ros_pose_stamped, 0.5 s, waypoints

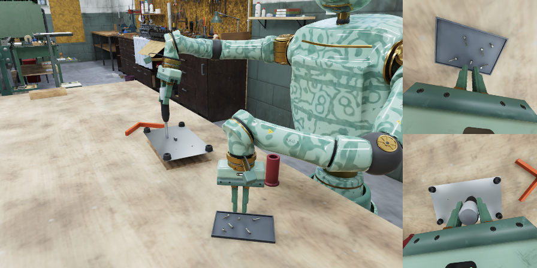R 568 -365 956, 27 0 -96, 0 -100 0, 31. L 577 138 796, 0 0 -100, 80 -60 0, 12. Base. Camera 958 655 1251, -44 -82 -37, -88 48 -2
right_pose: {position: {x: 0.5685, y: -0.3653, z: 0.9563}, orientation: {x: -0.991, y: 0.000, z: -0.136, w: 0.002}}
right_gripper: {position: 0.0312}
left_pose: {position: {x: 0.5767, y: 0.1380, z: 0.7959}, orientation: {x: -0.894, y: -0.447, z: 0.001, w: 0.001}}
left_gripper: {position: 0.0119}
base: {forward: 0.0000, left: 0.0000, turn_left: 0.000}

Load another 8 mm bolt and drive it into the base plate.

right_pose: {position: {x: 0.5691, y: -0.3654, z: 0.9510}, orientation: {x: -0.991, y: 0.000, z: -0.134, w: 0.001}}
right_gripper: {position: 0.0005}
left_pose: {position: {x: 0.5773, y: 0.1377, z: 0.7956}, orientation: {x: -0.894, y: -0.447, z: 0.001, w: 0.001}}
base: {forward: 0.0000, left: 0.0001, turn_left: 0.000}
